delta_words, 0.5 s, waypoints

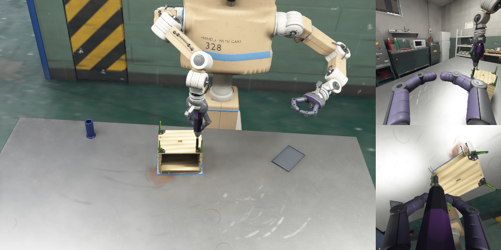R 70 1126 1273, 4 100 8, -85 0 53, 26, tips 0 -26 145, 0 18 146. L 471 1057 1287, -74 0 -68, -68 -1 74, 5, tips 0 11 130, 0 -11 131. Base. Camera 1416, 2 66 75, 100 -3 0

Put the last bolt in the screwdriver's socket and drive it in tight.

R right 2 up 1 near 1 close 15t500526489i500462477 L right 0 close 1t500500500i500500500 B500500500
